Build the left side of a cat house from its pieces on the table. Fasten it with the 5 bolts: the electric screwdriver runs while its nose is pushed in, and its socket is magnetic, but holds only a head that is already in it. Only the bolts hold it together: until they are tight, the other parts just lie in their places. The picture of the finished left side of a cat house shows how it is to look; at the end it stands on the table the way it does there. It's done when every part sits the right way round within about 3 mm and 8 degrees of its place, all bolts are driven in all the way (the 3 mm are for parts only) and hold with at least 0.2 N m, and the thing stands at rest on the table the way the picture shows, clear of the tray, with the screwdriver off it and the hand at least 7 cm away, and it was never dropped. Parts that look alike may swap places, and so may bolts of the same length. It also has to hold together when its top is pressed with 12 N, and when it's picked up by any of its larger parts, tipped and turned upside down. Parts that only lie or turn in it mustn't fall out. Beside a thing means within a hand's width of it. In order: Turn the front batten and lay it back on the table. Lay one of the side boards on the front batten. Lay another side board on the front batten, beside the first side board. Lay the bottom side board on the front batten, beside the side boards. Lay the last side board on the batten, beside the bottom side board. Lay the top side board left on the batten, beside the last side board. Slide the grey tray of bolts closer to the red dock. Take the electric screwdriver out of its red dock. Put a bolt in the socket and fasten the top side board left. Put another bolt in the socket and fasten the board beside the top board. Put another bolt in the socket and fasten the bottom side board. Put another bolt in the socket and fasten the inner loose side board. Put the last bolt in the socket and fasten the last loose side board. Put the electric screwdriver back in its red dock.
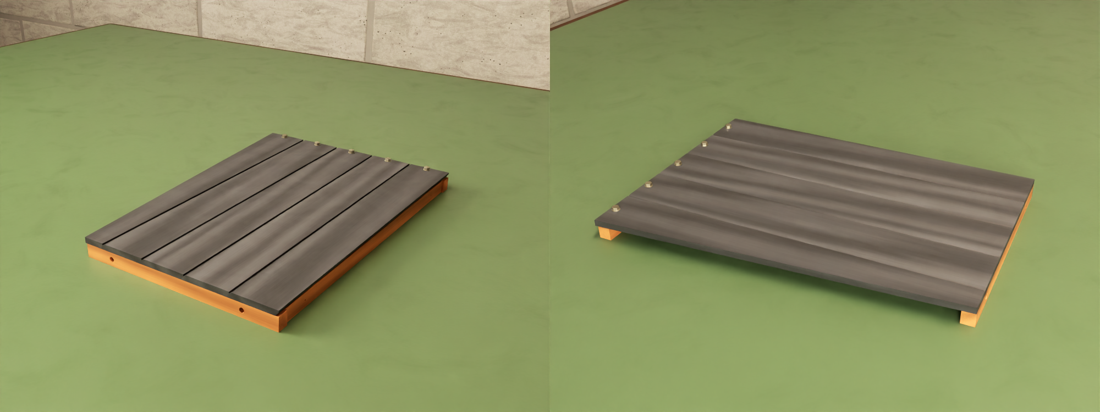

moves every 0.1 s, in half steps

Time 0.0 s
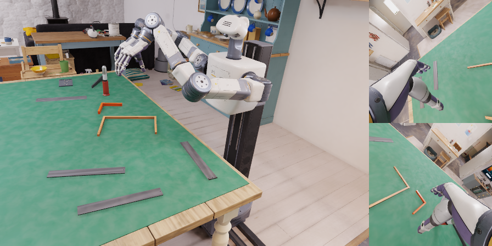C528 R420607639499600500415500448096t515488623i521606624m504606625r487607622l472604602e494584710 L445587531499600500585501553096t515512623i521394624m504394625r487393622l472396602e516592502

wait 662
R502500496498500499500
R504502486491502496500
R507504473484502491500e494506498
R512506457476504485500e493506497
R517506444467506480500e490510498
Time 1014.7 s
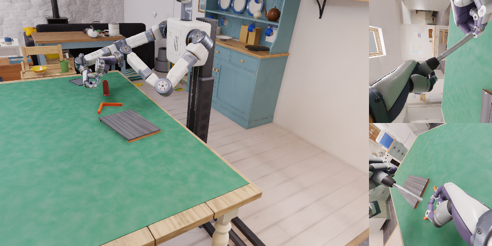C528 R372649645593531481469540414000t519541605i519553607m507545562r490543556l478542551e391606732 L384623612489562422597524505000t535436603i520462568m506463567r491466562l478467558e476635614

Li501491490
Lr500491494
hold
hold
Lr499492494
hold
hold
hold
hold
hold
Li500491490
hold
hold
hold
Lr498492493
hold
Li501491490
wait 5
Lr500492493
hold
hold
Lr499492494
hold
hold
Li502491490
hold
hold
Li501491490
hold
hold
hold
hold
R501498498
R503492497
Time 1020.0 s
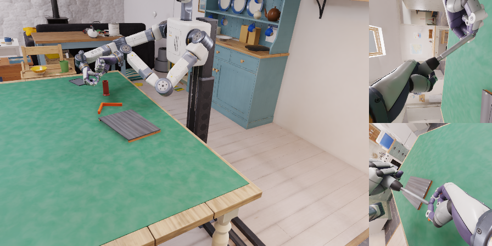C528 R374643643593531481469541414000t518541605i519554607m507545562r490543556l478542551e390603734 L384623612488563423597525505000t535436603i520462568m505463568r491466562l478467558e477635614

hold
Rt503512493
hold
hold
hold
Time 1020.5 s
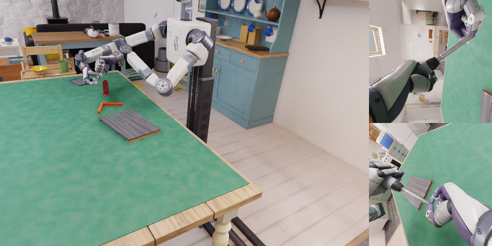C528 R374643643593531481469541414000t517541605i519554607m507545562r490543556l478542551e390603734 L384623612488563423597525505000t535436603i520462568m505463567r491466562l478467558e477635614

R502494496
R502498496 Li502491490
R501500498
R501500498 Lm501492489
hold
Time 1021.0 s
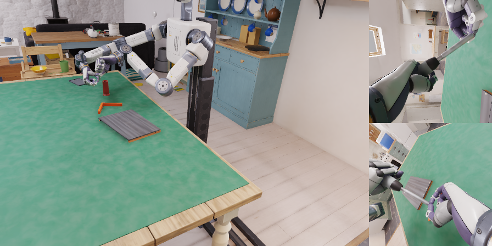C528 R374644643593531481469541414000t518541605i519553607m507545562r490543556l478542551e390604733 L384623612488563423597525505000t535436603i520462568m505463567r491466562l478467558e477635614

Li501491490
hold
Lm500492489r498492493
hold
hold
hold
hold
Lr499492493
hold
hold
Lm499492489r500492494
hold
hold
hold
Li500491490
hold
Ll499491490
Li501491490
hold
Lm500492488
hold
Lr499492493
Ll500491489
Lm501492489
hold
Rt504513493
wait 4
Li502491490
Lm500492489
hold
hold
Li501491490
hold
hold
Lm499492489l500492488
hold
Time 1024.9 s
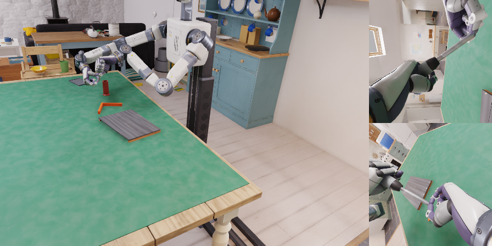C528 R374644643593531481469541414000t518541605i519554607m507545562r490543556l478542551e390604733 L384623612488562423597525505000t535436603i520462567m505463567r491466562l477467558e477635614

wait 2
Lr498492494l500491489
hold
Lm500492489
hold
Lr499492494
R503496497t504511494i503487490
Rt502505498i502494496
Rt500499500i500501500 Lr500492494
Rt499497500i499503500
Rt499495500i499505500 Li500491490
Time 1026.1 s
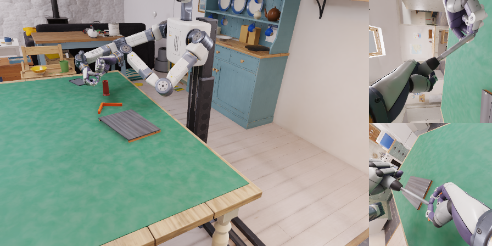C528 R374644643593531481469541414000t518541605i520554607m507545562r490543556l478542551e390604733 L384623612488562423597524505000t535436603i520462567m505463567r491466562l478467558e477635614

Ri499504500
Lm501492489
Li501491490
Ri500501501m500500501
hold
hold
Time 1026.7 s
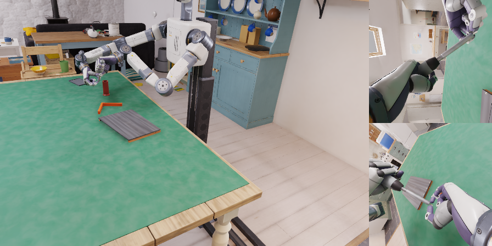C528 R374644643593531481469541414001t517536606i518559607m507545563r490543556l478542551e390604733 L384623612488562422597524505000t535436603i520462568m506463567r491466562l478467558e477635614

R501500498 Lm500492489
R497504503m500499501r500499501l500499501
R494512508
R493516510m500499503r500498502l501498502
R493518510t500499501m500499506r500497503l501498503
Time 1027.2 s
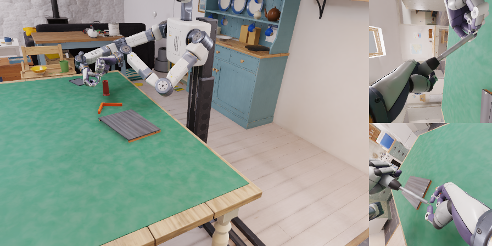C528 R373645644593530481469540414001t517536606i519559608m507544565r490542557l478541552e390604733 L384623612489562422597524505000t535436603i520462568m506463567r491466562l478467558e477635614

R493518512m500500506r500499506l501499505
R496514509m500500506 Lr498492493
R498508506m500500504r500500503 Lm499492489
Rr500500502l500500502
Rm500500502r500500502
Rr500500502l500500502 Lr499492494
